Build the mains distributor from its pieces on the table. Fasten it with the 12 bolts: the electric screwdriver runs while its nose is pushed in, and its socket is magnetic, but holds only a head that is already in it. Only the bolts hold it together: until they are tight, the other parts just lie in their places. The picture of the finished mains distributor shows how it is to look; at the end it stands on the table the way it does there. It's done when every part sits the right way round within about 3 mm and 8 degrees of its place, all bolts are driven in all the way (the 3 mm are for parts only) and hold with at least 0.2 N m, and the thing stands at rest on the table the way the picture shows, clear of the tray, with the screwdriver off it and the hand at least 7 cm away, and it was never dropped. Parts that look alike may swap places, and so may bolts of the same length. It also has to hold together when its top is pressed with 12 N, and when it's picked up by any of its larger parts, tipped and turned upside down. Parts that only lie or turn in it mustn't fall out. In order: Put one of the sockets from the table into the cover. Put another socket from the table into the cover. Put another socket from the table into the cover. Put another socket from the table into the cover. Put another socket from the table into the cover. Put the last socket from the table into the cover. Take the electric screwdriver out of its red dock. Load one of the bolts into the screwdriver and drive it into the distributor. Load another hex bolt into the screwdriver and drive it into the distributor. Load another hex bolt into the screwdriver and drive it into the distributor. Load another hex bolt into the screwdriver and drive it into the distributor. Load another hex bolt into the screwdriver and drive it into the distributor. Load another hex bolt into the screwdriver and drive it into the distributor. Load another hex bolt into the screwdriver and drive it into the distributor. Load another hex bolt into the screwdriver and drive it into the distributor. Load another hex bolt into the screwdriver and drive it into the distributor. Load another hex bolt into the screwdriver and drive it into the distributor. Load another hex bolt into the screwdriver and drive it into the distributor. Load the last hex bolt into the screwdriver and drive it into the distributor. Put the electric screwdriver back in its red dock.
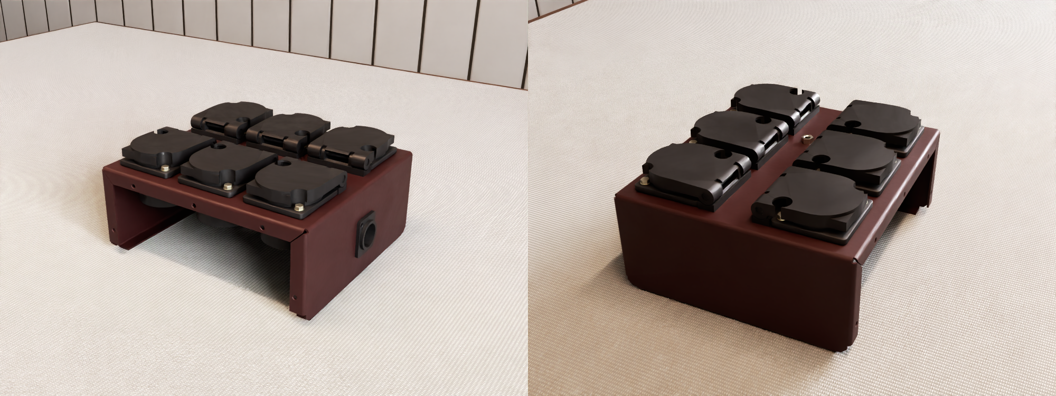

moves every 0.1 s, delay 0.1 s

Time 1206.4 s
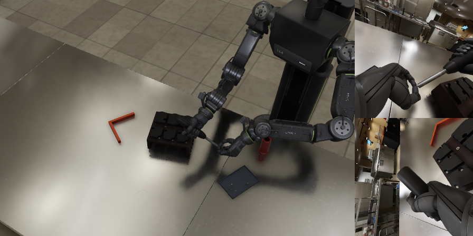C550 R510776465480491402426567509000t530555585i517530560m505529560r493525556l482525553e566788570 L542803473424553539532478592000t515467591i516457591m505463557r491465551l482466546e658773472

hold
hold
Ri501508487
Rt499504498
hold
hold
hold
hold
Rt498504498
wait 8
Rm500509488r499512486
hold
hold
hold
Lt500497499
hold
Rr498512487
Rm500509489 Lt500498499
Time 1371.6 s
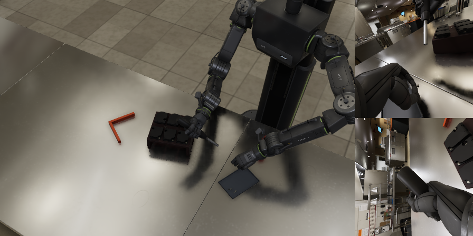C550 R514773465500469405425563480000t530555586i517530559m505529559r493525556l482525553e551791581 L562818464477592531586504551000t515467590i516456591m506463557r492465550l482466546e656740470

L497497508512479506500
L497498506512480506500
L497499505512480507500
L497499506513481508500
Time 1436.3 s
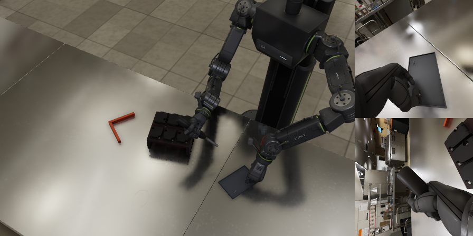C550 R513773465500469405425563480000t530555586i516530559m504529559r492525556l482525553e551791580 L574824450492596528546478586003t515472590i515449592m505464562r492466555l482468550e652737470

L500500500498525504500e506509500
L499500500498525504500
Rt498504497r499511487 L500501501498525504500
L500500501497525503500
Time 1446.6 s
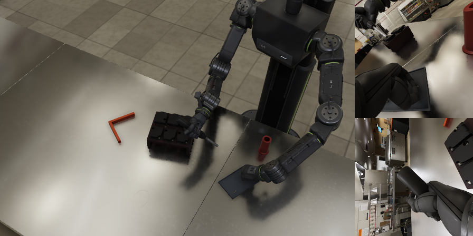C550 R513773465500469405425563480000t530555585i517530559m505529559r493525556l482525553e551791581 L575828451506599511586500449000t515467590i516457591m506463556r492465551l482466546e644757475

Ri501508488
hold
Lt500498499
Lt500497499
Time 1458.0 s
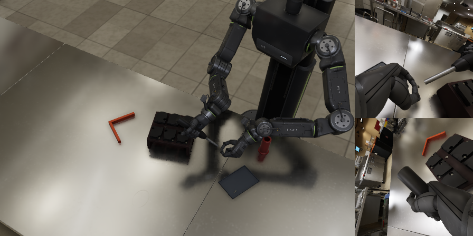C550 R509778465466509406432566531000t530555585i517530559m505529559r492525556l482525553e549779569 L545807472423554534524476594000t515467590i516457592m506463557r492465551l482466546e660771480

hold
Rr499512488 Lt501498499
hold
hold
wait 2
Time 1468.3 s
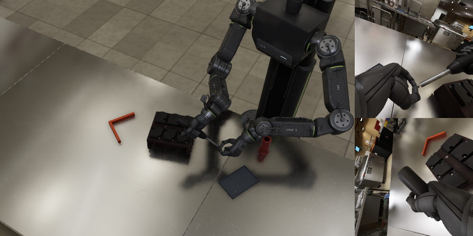C550 R509778465466509406432566531000t530554586i517530559m505529559r493525556l482525553e549779569 L543804472424554536527476593000t515467591i516457592m506463557r492465551l482466546e659770479

L498497501505505499500
hold
L498497502
hold
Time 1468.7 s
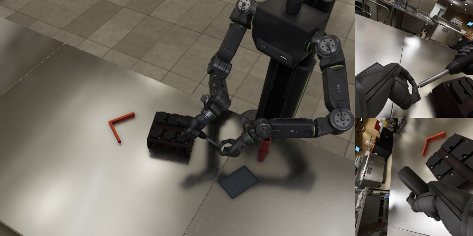C550 R509778465466509406432566531000t530555585i517530559m505529559r493525556l482525553e549779569 L543804472426553541530471591000t515467591i516457592m506463557r492465551l482466546e658768478

L499497502
L499497502
L499497503
hold
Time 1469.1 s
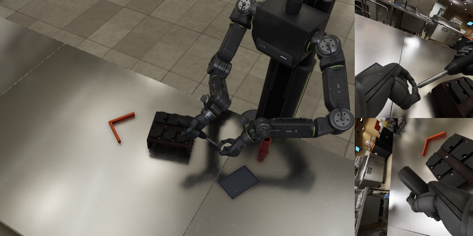C550 R509778465466509406432566531000t530555585i517530559m505529559r493525556l482525553e549779569 L542803472426553542531471591000t515467591i516457592m506463557r492465551l482466546e658767478

Lt500498499
hold
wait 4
L500499501
hold
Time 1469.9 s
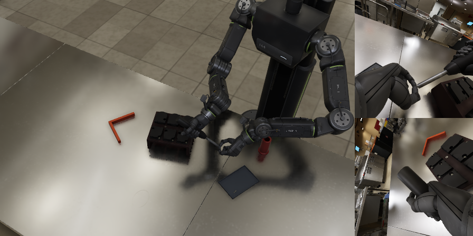C550 R509778465467509406432566531000t530555585i517530559m505529559r493525556l482525553e549779569 L542803473426553542531471591000t515467591i516457592m506463557r492465551l482466546e657767478

hold
Ri501508488
hold
Rm501509489
hold
hold
hold
Rm500509490
Rm499509490
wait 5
Rl500510485
hold
hold
hold
hold
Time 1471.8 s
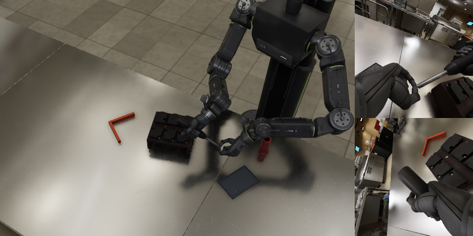C550 R509778465467509406432566531000t530555585i517530559m505529559r493525556l482525553e549779569 L542803473426553542531471591000t515467591i516457592m506463557r492465551l482466546e657767478

Rl499510485
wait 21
Rt498504498
hold
Rl499510486
hold
hold
Rr498511487
hold
hold
hold
Ri501507488
hold
hold
hold
hold
Rl499509485
hold
Rr499512488
Rt499503498
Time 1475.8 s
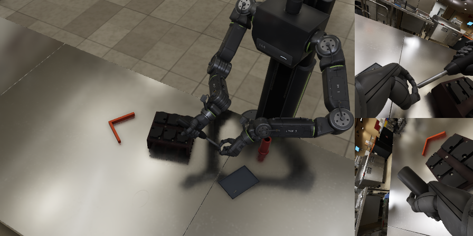C550 R509778465467509406432566531000t530555585i516530559m505529559r492525556l482525553e549779569 L542803473426553542531471591000t515467591i516457592m506463557r492465551l482466546e657767478

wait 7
L500499502
Lt500499500i500501499
Lt500501500i500499500
Ri502507488l500510484
Lt500502500i500498500
Lt500503500i500497500
Lt500505500i499493500m500500501r500500501l500500501
Lt500503500i499495500m500501503r500500502l500501502
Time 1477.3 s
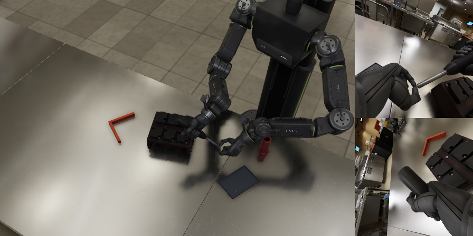C550 R509778465466509406432566531000t530555585i517530559m505529559r492525556l482525553e549779569 L542803473426553542531471591000t514469591i516455592m506463557r492465551l482466546e657767478

Lt500501500m500501504l500501503
Lm500500504r500500502
Ri501507488 Lm500500502r500501503l500500502
L501500501m500500502
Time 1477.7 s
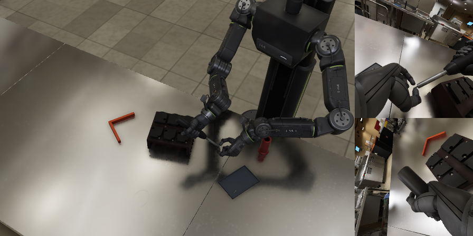C550 R509778465466509406432566531000t530555585i517530559m505529559r492525556l482525553e549779569 L542803473426553542531471591002t514472591i515450592m506464561r492465553l482467548e657767478

L502501501
R496494503e493494500 L503501501
R491486504e487489501
R488473507500499501500e479485503
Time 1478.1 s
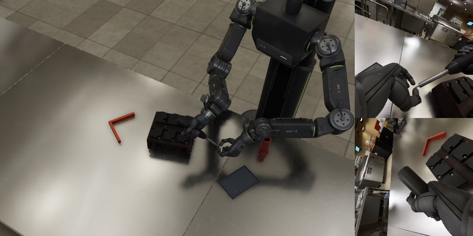C550 R509777465466509406432566531000t530555585i517530559m505529559r492525556l482525553e548779569 L543804472426553542531471591002t514472591i515450592m506464562r492466556l482467550e658767478

R489462510500498503500m500509489
R488465519500495508500 L499494502
R484474528499492514500r499512488 L498485503
R479486536499490518500e470514543 L496473505
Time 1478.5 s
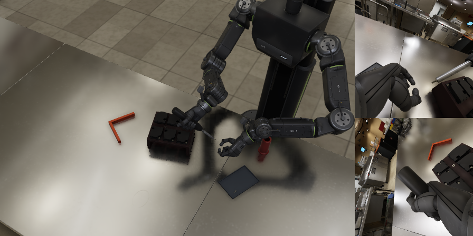C550 R505767469469507405427562528000t530555585i517530559m505529559r492525556l482525553e542775571 L543803472426553542531471591002t514472591i515450592m506464562r492466556l482467550e658767478

R477492539498488521500l499510485 L493462506
R478494540498488521500 L493461507e492483493
R479494539498488521500e485518550 L494467506
R480494540498488521500m500509490e493520548 L497478504
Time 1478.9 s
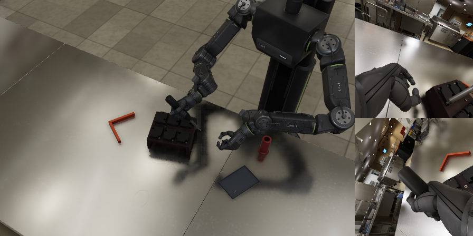C550 R497764481481499402412544517000t530555585i517530559m505529559r493525556l482525553e532780587 L541792474426553542531471591002t514472591i515450592m506464562r492466556l482467550e656764476

R479494540498488521500e498521546
R479493541498488521500e496515546
R478493541498488521500
R478493541497488522500
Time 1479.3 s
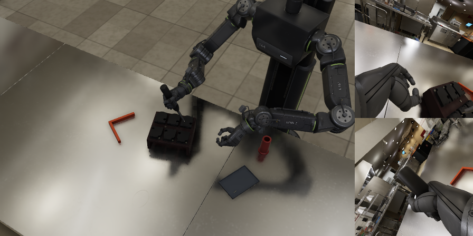C550 R491762494496494400402522503000t530555585i517530559m505529559r493525556l482525553e530787603 L540788474426553542531471591002t514472591i515450592m506464562r492466556l482467550e656761475

R478493540497488522500
R479494537498489520500t498503498
R481496534498490518500 L501499501
R485502526499492514500
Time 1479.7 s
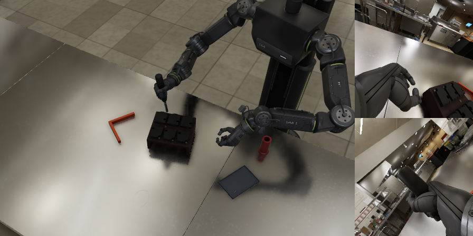C550 R484760506511492401401498490000t530555585i517530559m505529559r493525556l482525553e525785619 L540788475426553542531471591002t514472591i515450592m506464562r492466556l482467550e655761475

R491509517499495509500
R496511508
R499508503i500507488
hold
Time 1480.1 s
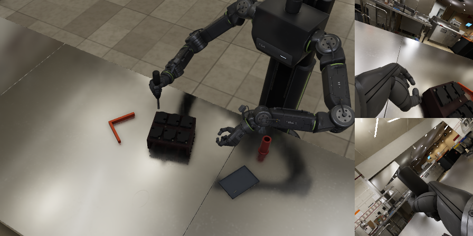C550 R480763512517492402402487484000t530555585i517530559m505529559r493525556l482525553e525784626 L540788475426553542531471591002t514472591i515450592m506464562r492466556l482467550e656761475

R501501500
hold
R502499500501500501500
Ri501507488 L501499501
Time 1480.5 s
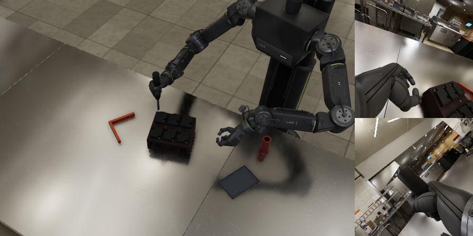C550 R480764512517492402402487484000t530555585i516530559m505529559r493525556l482525553e525785625 L540788475426553542531471591002t514472591i515450592m506464562r492466556l482467550e655761475

hold
R501499501
hold
hold
Rr498511487
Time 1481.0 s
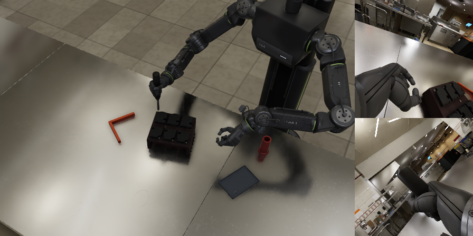C550 R480764512517493402402487484000t530555585i516530559m505529559r493525556l482525553e525785625 L540788475426553542531471591002t514472591i515450592m506464562r492466556l482467550e655761475

Ri502507488
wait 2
Rt498502500m499509490
Rt499501500
Rt499500500
hold
Rr499512488
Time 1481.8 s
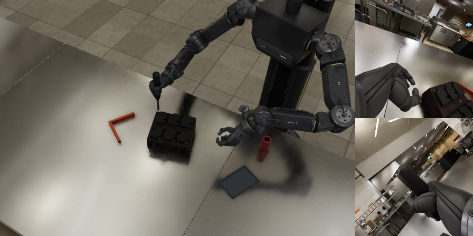C550 R480764512517493402402487484000t530553586i517530559m504529559r492525555l482525553e525785625 L540788475426553542531471591002t514472591i515450592m506464562r492466556l482467550e655761475

hold
Ri501508488m500509490
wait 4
Rt498502499
hold
Ri501508489
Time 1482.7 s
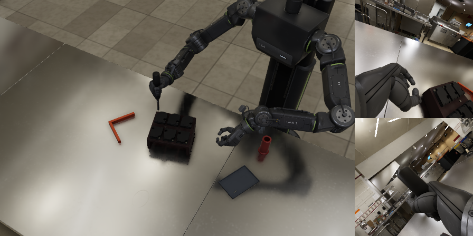C550 R480764512517493402402487484000t530553586i517530559m504529559r493525555l482525553e525785625 L540788475426553542531471591002t514472591i515450592m506464562r492466556l482467550e655761475

Rt499502499r498512488
hold
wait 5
Rt498503499
hold
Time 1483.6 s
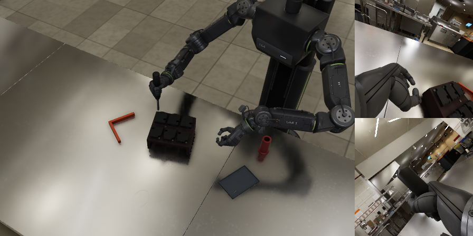C550 R480764512517493402402487484000t530554586i517530559m504529559r492525555l482525553e525785625 L540788475426553542531471591002t514472591i515450592m506464562r492466556l482467550e655761475

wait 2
Rt498503498
hold
Rt498504498
hold
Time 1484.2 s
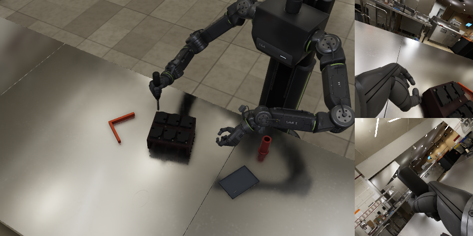C550 R480764512517493402402487484000t529554586i516530559m504529559r492525555l482525553e525785625 L540788475426553542531471591002t514472591i515450592m506464562r492466556l482467550e655761475

hold
hold
Rt498504497r499512488
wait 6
Rm500509491
hold
hold
hold
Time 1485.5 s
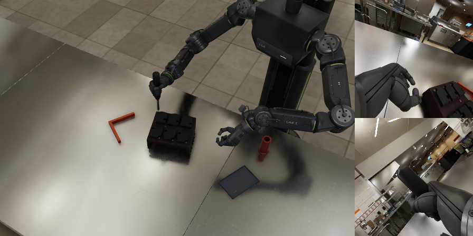C550 R480764512517493402402487484000t529555585i516530559m505529559r493525556l482525553e525785625 L540788475426553542531471591002t514472591i515450592m506464562r492466556l482467550e655761475

Rt497504498m500509490
hold
Rt498503499
Rt500501499
Rt500501500
hold
Rt499501499i501507488
hold
Rt499502498
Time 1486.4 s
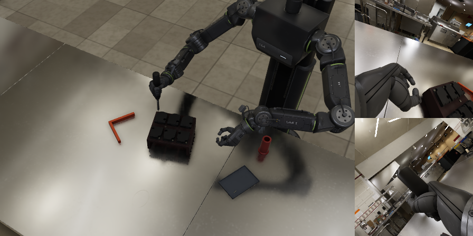C550 R480764512517493402402487484000t530554586i517530559m505529559r493525556l482525553e525785625 L540788475426553542531471591002t514472591i515450592m506464562r492466556l482467550e655761475

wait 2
Rt498503499
hold
R501500501
R502503501t499502499
R502507501t499501499
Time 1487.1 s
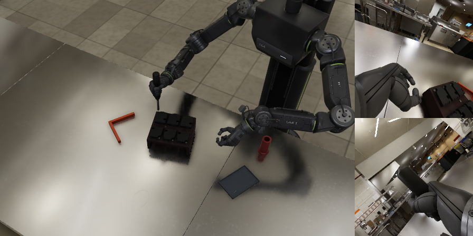C550 R480764512517493402402487484000t529554586i516530559m505529559r493525556l482525553e525785625 L540788475426553542531471591002t514472591i515450592m506464562r492466556l482467550e655761475

R502509501
R501509501
Rt499502499
R501503501
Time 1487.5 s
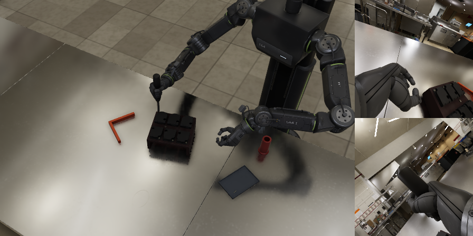C550 R480767512517493402402487484000t529554586i517530559m505529559r493525556l482525553e527787625 L540788475426553542531471591002t514472591i515450592m506464562r492466556l482467550e655761475

R501501500t499503499r498512489
hold
R501500500m500508489
R502500501t499501499
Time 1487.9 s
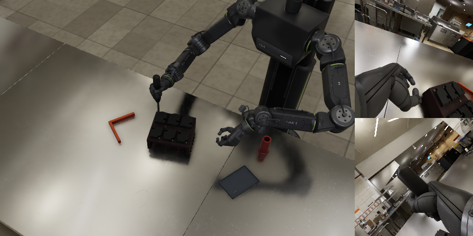C550 R480768512517493402402487484000t530554586i516530559m505529559r492526556l482525553e528787625 L540788475426553542531471591002t514472591i515450592m506464562r492466556l482467550e655761475

R502501501
R501501501t499502499
Rr499511488
Rm499509490
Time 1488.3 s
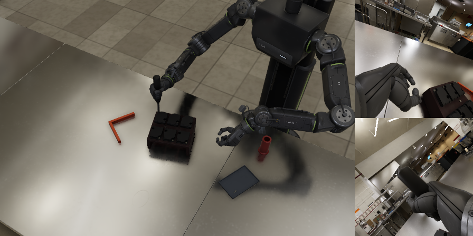C550 R480769512517493402402487484000t530554586i517530559m505529559r492526556l482525553e528788625 L540788475426553542531471591002t514472591i515450592m506464562r492466556l482467550e655761475

Rt498503499
Rt498503498
hold
Rt499502499
Rm500509490
Rt500501500i502508489
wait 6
Ri501508489
hold
hold
Rr498511487
hold
hold
hold
Rt498502499
Ri501508489
Rr499512488
Rt499502499
hold
hold
hold
hold
hold
Rm500509490
hold
Ri500508488
hold
hold
hold
Rt499502498
Rt499503498i501508488
Rt498503498
hold
hold
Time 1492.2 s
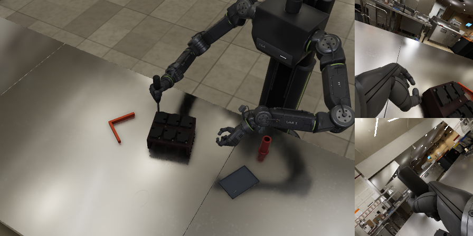C550 R480769512517493402402487484000t529554586i517530559m505529559r493525555l482525553e528788625 L540788475426553542531471591002t514472591i515450592m506464562r492466556l482467550e655761475

hold
Rt499503498
Ri502507488
hold
Rt498504498
Rt499502499
Rt499501500
hold
hold
Ri501508489
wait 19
Ri500508489
hold
hold
hold
Ri501508489
Rt499503498
Rm499509491
hold
Rt499503498
hold
Rm500509490
Rt499503498i502507488
hold
Rt499504498
Rt499502499
Rt499501500
hold
hold
hold
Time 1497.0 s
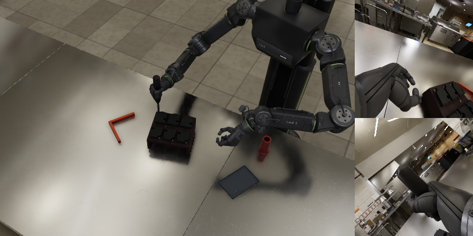C550 R480769512517493402402487484000t530553586i516530559m505529559r493525555l482525553e528788625 L540788475426553542531471591002t514472591i515450592m506464562r492466556l482467550e655761475

hold
Ri501508489
hold
hold
hold
hold
hold
Rm500509490
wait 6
Ri500508489
hold
hold
Rm500508489
hold
Rt499503498
Ri501508488
hold
Rm500509490
Rt499503498
hold
Rt498504498i502507489
hold
hold
Rt499502499
Rt500501499
hold
hold
hold
hold
Ri501508488
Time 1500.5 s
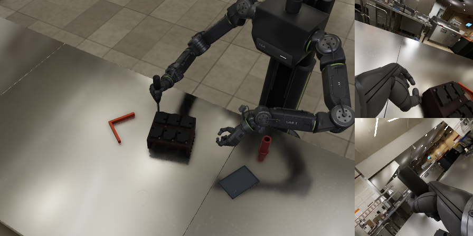C550 R480769512517493402402487484000t530553586i517530559m505529559r493525555l482525553e528788625 L540788475426553542531471591002t514472591i515450592m506464562r492466556l482467550e655761475

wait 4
Ri500508489m499509490
hold
hold
Rt499502499
Rt498502499
hold
Rt498503499
R501500501i501508489r498512488
Rm500509490
hold
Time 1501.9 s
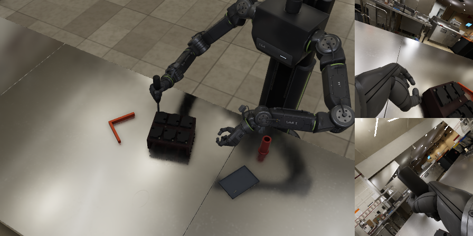C550 R480769512517493402402487484000t529554586i516530559m504529559r492525555l482525553e528788625 L540788475426553542531471591002t514472591i515450592m506464562r492466556l482467550e655761475

R501501500t499504498
R501502500i502507488
R502503500
R502502501
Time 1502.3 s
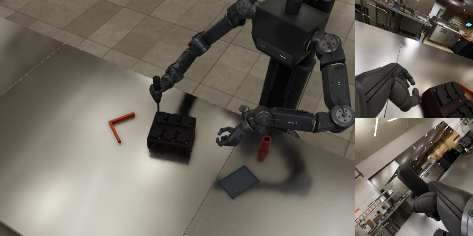C550 R480770512517493402402487484000t529554586i516530559m504529559r492525555l482525553e528788624 L540788475426553542531471591002t514472591i515450592m506464562r492466556l482467550e655761475

R501504500t499502499
R501505500t499501499
hold
hold
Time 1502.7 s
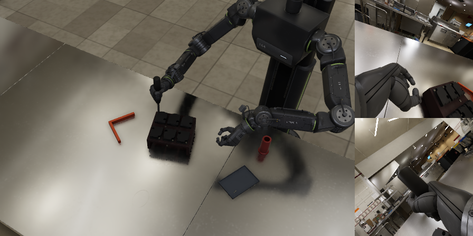C550 R481770512517494402402486484000t530553587i517530559m505529559r492525555l482525553e529788624 L540788475426553542531471591002t514472591i515450592m506464562r492466556l482467550e655761475

R500503501t499502499
R500502501499500499500
R501502501
R501502501
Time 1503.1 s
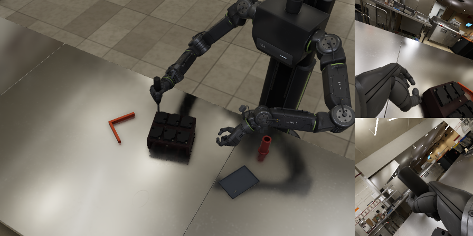C550 R481771512517494402402486484000t530553587i517530559m505529559r492525555l482525553e529788624 L540788475426553542531471591002t514472591i515450592m506464562r492466556l482467550e655761475

R501503501i501508489r499512488
hold
hold
hold
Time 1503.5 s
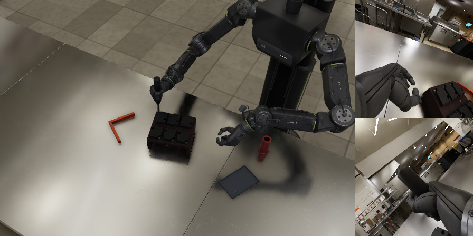C550 R481771512517494402402486484000t530553587i517530559m505529559r493525555l482525553e529789624 L540788475426553542531471591002t514472591i515450592m506464562r492466556l482467550e655761475

hold
R501503501
hold
Ri500508489
